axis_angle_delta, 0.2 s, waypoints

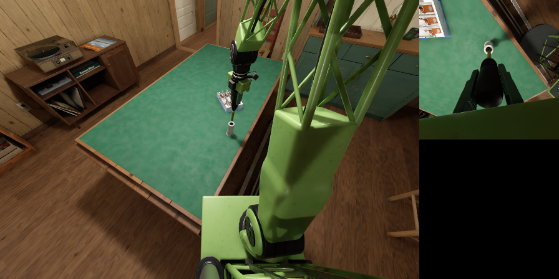R 618 62 273, 0 -1 -100, -86 -51 0, 37. Base. Head 0 54. Camera 13 195 773, 59 0 -81, 0 -100 0

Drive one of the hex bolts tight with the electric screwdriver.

position: 0.7 -0.1 0.1; gripper: 0.0
base: 0.0 0.0 0.0
